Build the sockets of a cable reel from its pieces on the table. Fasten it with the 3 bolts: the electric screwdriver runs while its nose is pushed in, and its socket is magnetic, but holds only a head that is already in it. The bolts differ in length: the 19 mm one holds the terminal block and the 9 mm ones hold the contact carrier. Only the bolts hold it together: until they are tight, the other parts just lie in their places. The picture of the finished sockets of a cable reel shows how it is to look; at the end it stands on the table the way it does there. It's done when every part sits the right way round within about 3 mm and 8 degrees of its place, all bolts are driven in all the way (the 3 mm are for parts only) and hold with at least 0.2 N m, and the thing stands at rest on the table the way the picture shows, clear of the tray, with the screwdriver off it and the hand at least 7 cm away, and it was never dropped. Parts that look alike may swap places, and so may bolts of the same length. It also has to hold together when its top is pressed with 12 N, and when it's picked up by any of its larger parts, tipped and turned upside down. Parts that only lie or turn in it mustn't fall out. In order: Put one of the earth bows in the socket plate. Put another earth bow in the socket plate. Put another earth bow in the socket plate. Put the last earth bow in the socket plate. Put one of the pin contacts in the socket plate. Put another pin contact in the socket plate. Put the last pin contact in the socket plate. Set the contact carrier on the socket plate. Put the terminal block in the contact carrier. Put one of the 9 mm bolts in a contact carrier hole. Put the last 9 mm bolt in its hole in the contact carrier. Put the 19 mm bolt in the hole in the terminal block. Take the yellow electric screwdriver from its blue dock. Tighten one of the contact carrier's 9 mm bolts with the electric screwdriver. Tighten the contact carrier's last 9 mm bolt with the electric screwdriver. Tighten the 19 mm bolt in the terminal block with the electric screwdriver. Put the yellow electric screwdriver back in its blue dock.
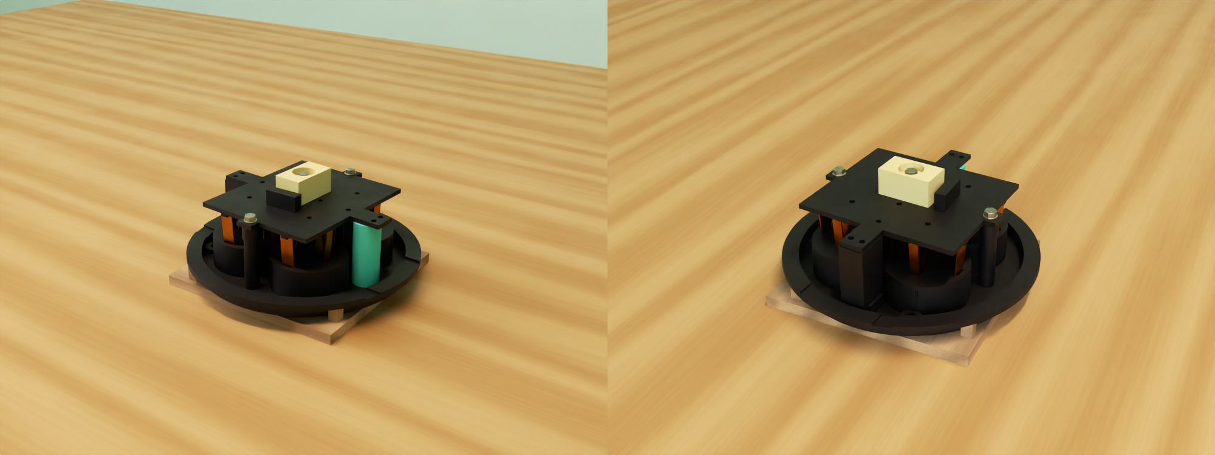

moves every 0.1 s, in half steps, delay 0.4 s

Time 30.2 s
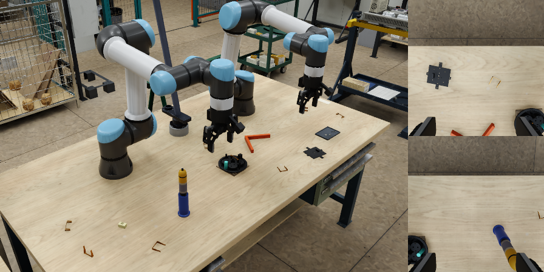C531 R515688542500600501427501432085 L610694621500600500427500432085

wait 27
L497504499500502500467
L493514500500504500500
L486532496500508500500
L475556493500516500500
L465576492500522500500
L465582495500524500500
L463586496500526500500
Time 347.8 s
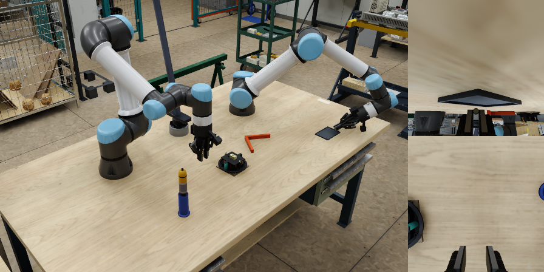C531 R500729586502600499429500429027 L672757696417556502497499400006

R465438423499468503500 L407488448460526486500
R465438421499468503500 L409488451459526485500
R465440421502466503500 L411488454459526485500
R467444420502466503500 L410492453459528485500
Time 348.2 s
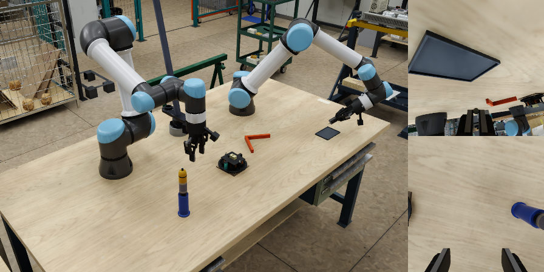C531 R494717571502600499449501414059 L660746688420560499484478404006

R472466433501470502500 L410494453461528485500
R480504454499480503500 L408494454461528485500
R490530476499490503500 L411492454462528483500
R497532490 L409492451464530482500
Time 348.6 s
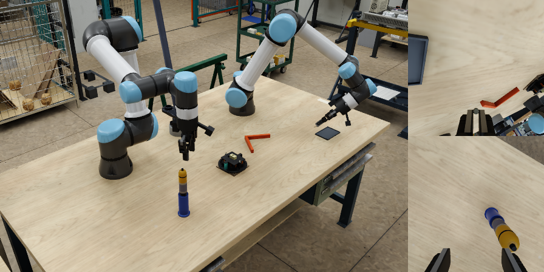C531 R486703554502600500472501404059 L640743678426567495463453420006

R497520499 L409490451464530482500
L407490452465530483500
L407488452464530482500
L408490454466532481500
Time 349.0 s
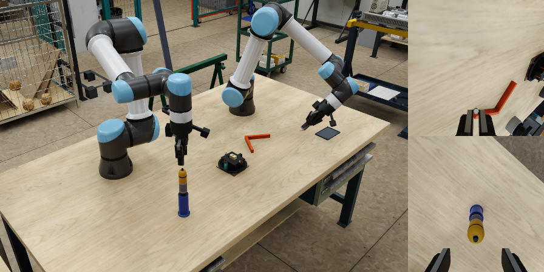C531 R482702543500600501488501401059 L620742667432573490442439447006

L410490453467532482500
L406488450468532481500
L405488449467534480500
L407492448469534479500
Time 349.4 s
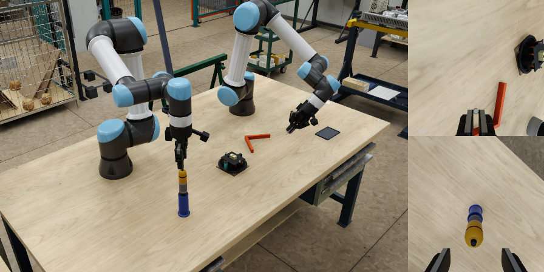C531 R482705543500600501488501401059 L600740657440578485424438479006

L410494448469534479500
L408494449469534479500
L406492450471534478500
L406490453474534478500
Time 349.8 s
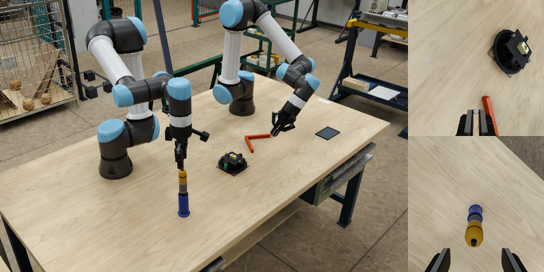C531 R482705543500600501488501401059 L580738646447583481415449514006

L403490452473536477500
L405494451474536478500
L417506456477530481500
L441526467485522486500
